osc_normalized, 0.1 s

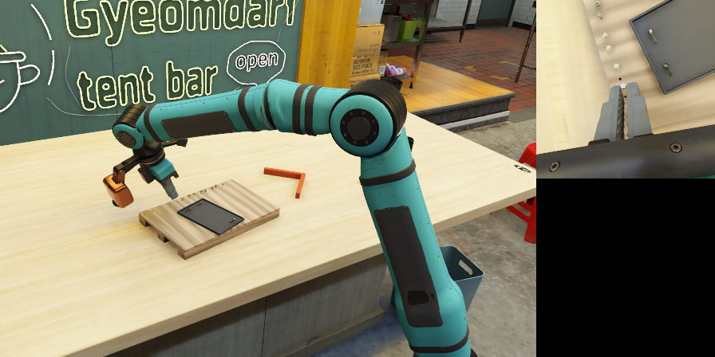R 762 276 67, 2 -40 -92, -100 -3 -1, 6. Base. Camera -257 784 725, 68 -56 -47, -60 -80 7

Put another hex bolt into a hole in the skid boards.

[-0.002, 0.003, -0.016, -0.005, 0.002, 0.012, 1.00, 0.000, 0.000, 0.000]
